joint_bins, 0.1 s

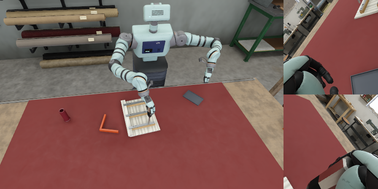R joints 89 40 -47 61 89 -82 40, 717 -125 216, 0 5 -100, 94 34 2, 25, tips 7 20 104, 18 59 106, 3 57 105. L joints 20 83 3 122 100 -78 41, 472 342 171, 0 0 -100, -94 34 0, 2, tips 15 -29 91, 15 -51 91, 6 -36 63. Torso joints 177. Base. Camera 1252 -260 981, -66 10 -75, 14 99 1

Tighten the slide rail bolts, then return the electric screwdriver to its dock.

128 128 128 128 128 128 128 32 128 128 128 128 128 128 128 128 128 128 128 128 128 128 128 128 6 128 128 128 128 128 128 128 128 128 128 128 128 128
